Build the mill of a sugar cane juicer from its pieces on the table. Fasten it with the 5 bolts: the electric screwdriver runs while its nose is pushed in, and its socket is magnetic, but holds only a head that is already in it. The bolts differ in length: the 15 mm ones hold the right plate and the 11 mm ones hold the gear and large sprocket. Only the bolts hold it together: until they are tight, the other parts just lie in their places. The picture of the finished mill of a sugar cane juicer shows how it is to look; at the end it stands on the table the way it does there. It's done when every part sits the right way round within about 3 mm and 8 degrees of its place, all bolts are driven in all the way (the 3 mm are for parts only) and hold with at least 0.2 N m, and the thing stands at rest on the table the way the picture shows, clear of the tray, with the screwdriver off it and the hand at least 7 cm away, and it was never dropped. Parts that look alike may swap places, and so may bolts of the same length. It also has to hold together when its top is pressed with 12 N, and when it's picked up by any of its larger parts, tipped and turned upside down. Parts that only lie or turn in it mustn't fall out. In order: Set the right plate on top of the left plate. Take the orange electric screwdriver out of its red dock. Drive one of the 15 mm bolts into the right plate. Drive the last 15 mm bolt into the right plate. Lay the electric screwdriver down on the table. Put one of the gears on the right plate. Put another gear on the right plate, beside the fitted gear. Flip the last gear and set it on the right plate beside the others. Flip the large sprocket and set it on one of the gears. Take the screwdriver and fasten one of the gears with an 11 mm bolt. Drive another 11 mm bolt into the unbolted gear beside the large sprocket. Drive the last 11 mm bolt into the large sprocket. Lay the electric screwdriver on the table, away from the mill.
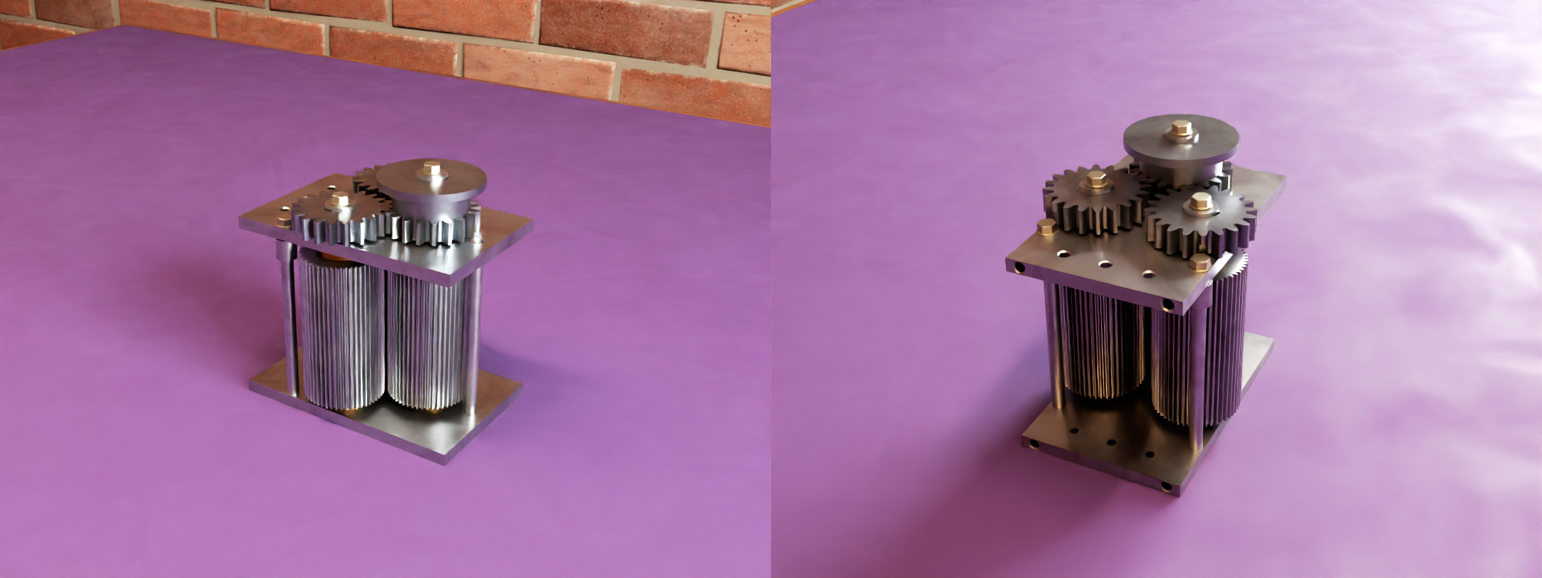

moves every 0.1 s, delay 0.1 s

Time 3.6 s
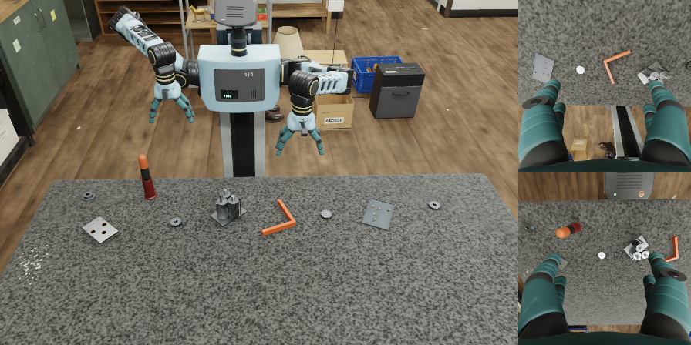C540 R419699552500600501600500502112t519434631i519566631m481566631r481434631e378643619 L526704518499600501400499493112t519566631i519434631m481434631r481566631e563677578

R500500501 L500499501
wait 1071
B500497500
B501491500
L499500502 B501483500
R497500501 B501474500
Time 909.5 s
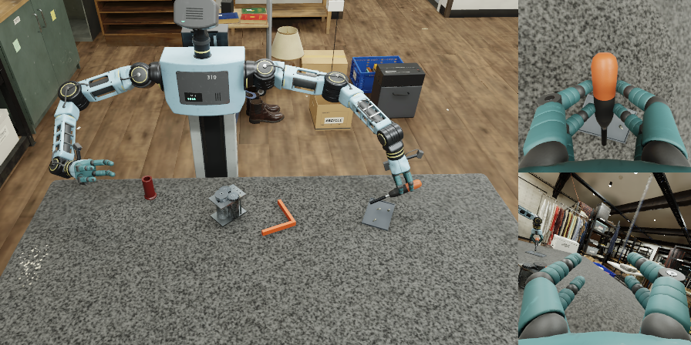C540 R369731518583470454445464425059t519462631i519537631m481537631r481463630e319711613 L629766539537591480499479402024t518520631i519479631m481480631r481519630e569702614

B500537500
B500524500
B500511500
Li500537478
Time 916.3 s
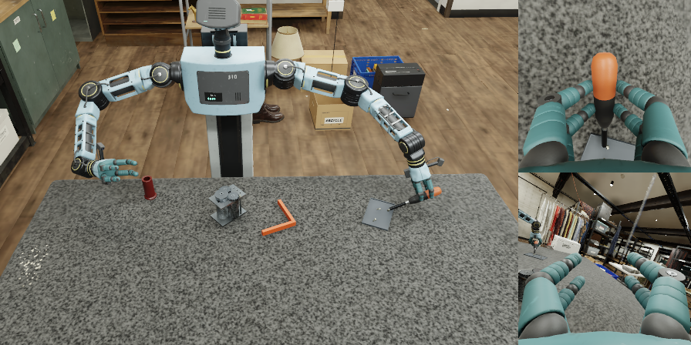C540 R385731519583470454445464425059t519462631i519537631m481537631r481463630e335711614 L647775540536591480499479402024t518520631i519479630m481480630r481519630e585705612

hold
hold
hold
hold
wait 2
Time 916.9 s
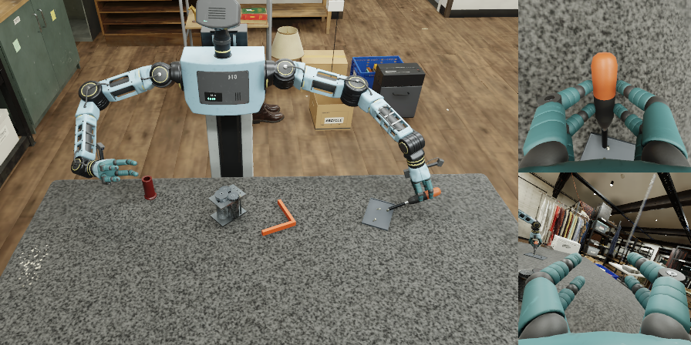C540 R385731519583470454445464425059t519462631i519537631m481537631r481463630e335711614 L646775540536591480500479402024t518520631i519479630m481480630r481519630e585706612

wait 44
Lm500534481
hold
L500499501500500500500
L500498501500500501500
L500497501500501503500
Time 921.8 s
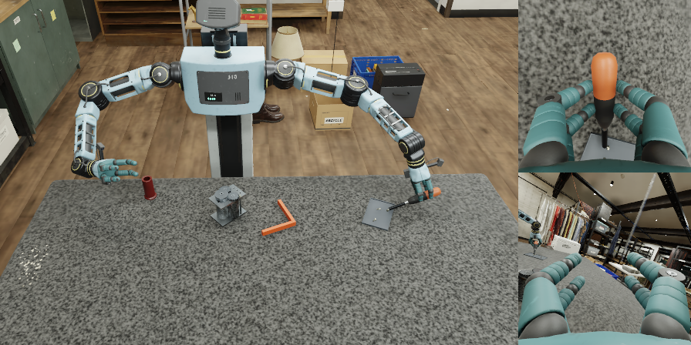C540 R385731519583470454445464425059t519462631i519537631m481537631r481463630e335711614 L646775540535591480500479402024t518520631i519479630m481480630r481519630e585706612

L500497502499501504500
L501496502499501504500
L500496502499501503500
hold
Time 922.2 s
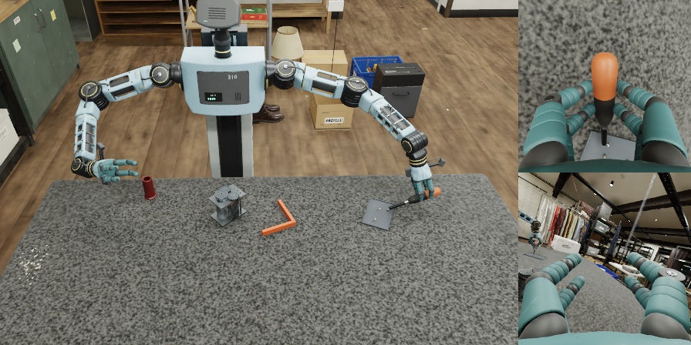C540 R385731519583470454445464425059t519462631i519537631m481537631r481463630e335711614 L647775540531593479500478402024t518520631i519480630m481480630r481519630e585706611

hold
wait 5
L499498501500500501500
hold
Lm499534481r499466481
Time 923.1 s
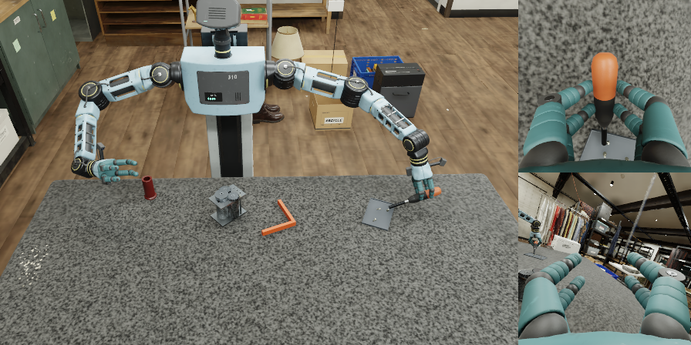C540 R385731519583470454445464425059t519462631i519537631m481537631r481463630e335711614 L647775540529593479500478402024t518520631i519480630m481480630r481519630e585706611

Lm499534481r499466481
Lm499534481r499466481
Lm499534481r499466481
Li499537478m499534481r499466481
Li499537478m499534481r499466481
Li499537478m499534481r499466481
Li499537478m499534481r499466481
Li499537478m499534481r499466481
Li499537478m499534481r499466481
Li499537478m499534481r499466481
Li499537478m499534481r499466481
Li499537478m499534481r499466481
Li499537478m499534481r499466481
Li499537478m499534481r499466481
Li499537478m499534481r499466481
Li499537478m499534481r499466481
Li499537478m499534481r499466481
Li499537478m499534481r499466481
Li499537478m499534481r499466481
Li499537478m499534481r499466481
Li499537478m499534481r499466481
Li499537478m499534481r499466481
Li499537478m499534481r499466481
Li499537478m499534481r499466481
Li499537478m499534481r499466481
Li499537478m499534481r499466481
Li499537478m499534481r499466481
Li499537478m499534481r499466481
Li499537478m499534481r499466481
Li499537478m499534481r499466481
Lm499534481r499466481
Lm499534481r499466481
Lm499534481r499466481
Lm499534481r499466481
Lm499534481r499466481
Lm499534481r499466481
Lm499534481r499466481
Lm499534481r499466481
Lm499534481r499466481
L498498501m499534481r499466481
L496499501m499534481r499466481
L493500501500500501500m499534481r499466481
L490501501500500502500m499534481r499466481
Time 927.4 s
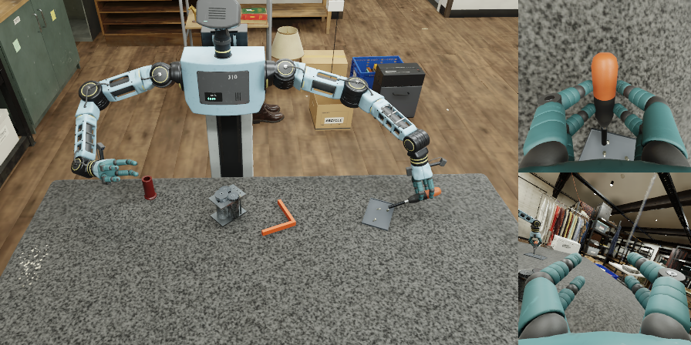C540 R385731519583470454445464425059t519462631i519537631m481537631r481463630e335711614 L646775540529593479500478402024t518520631i519480630m481480630r481519630e585706611

L488501501m499534481r499466481
L488500501500500502500i499537478m499534482r499466481
L490500501500500502500i499537478m499534482r499466481
L492500501i499537477m499534481r499466481
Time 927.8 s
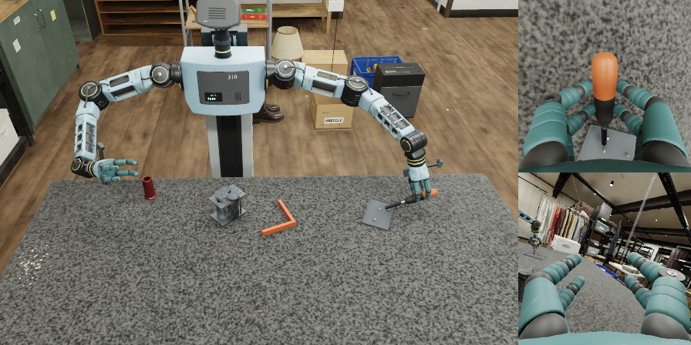C540 R385731519583470454445464425059t519462631i519537631m481537631r481463630e335711614 L643776540527594479500478402024t518520631i519480630m481480630r481519630e585705612

L494499501i499537477m499534481r499466481
L495499501499500501500i499537478m499534482r499466481
L495498501i499537478m499534482r499466481
L496499501i499537478m499534482r499466481
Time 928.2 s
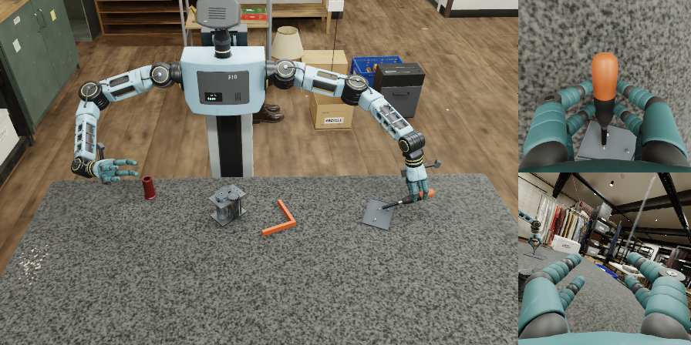C540 R385731519583470454445464425059t519462631i519537631m481537631r481463630e335711614 L641776540526594479501478402024t518520631i519480630m481480630r481519630e586705613

L496499502i499537478m499534482r499466481
L496499502t501476490i499537478m499534482r499466481
L496500502i499537478m499534482r499466481
L496500501i499537478m499534482r499466481
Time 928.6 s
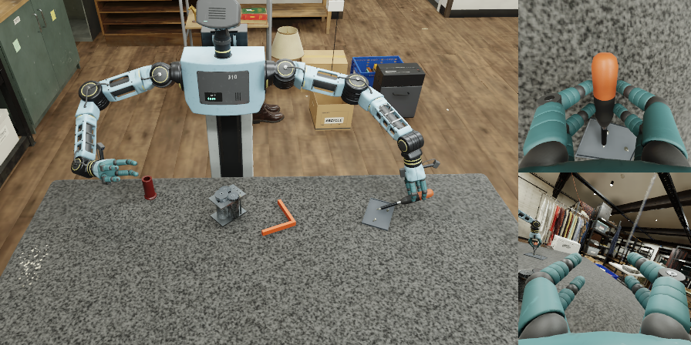C540 R385731519583470454445464425059t519462631i519537631m481537631r481463630e335711614 L640777540525594478501477403024t519520631i519480630m481480630r481519630e586705614

L496500500i499537478m499534482r499466481
L496499500i499537478m499534482r499466481
L496499500i499537478m499534482r499466481
L496499501i499537478m499534482r499466481
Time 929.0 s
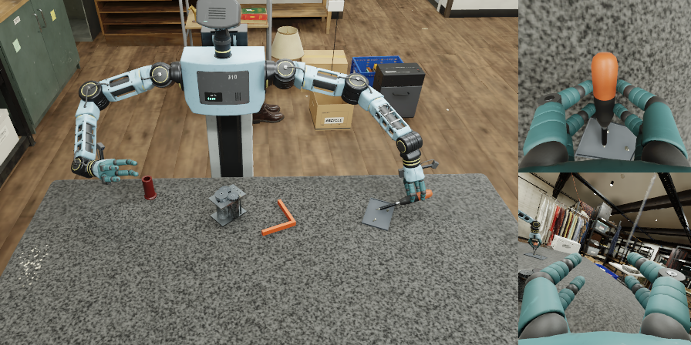C540 R385731519583470454445464425059t519462631i519537631m481537631r481463630e335711614 L639777540525594478501478403024t519520631i519480630m481481630r481519630e586705614

L496499501i499537478m499534482r499466481
Li499537478m499534482r499466481
L497497501i499537478m499534482r499466481
L499495501i499537478m499534482r499466481
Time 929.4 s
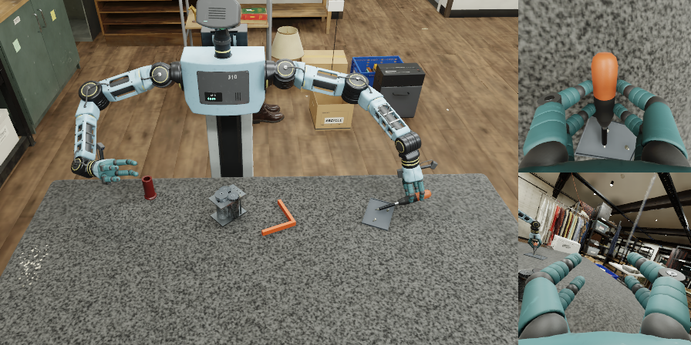C540 R385731519583470454445464425059t519462631i519537631m481537631r481463630e335711614 L638777540525594478501478403024t519520631i519480630m481481630r481519630e586704615

L501495501i499537478m499534482r499466481
L505495501i499537478m499534482r499466481
L508494501i499537478m499534482r499466481
L511493501i499537478m499534482r499466481
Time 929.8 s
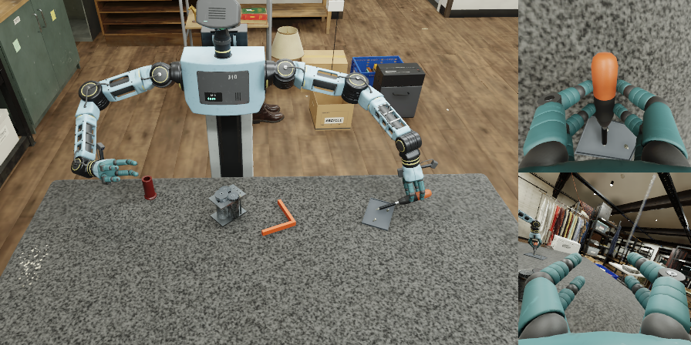C540 R385731519583470454445464425059t519462631i519537631m481537631r481463630e335711614 L638776540525594478501477403024t519520631i519480630m481481630r481519630e586704615

L513492501i499537478m499534482r499466481
L513492501i499537478m499534482r499466481
L510493501i499537478m499534482r499466481
L507495502m499534482r499466481
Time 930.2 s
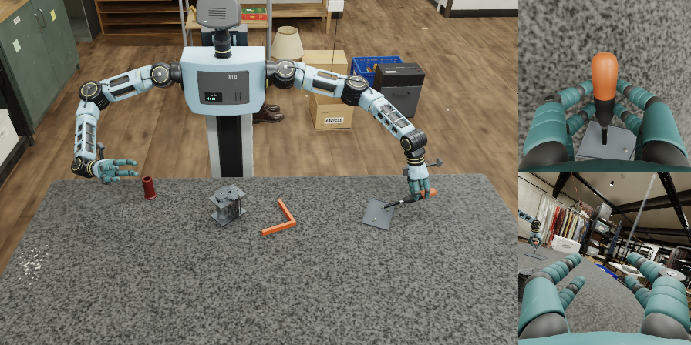C540 R385731519583470454445464425059t519462631i519537631m481537631r481463630e335711614 L643775540525594478501478403024t519520631i519480630m481481630r481519630e585705612

hold
L501497502
hold
hold
Lt499476490
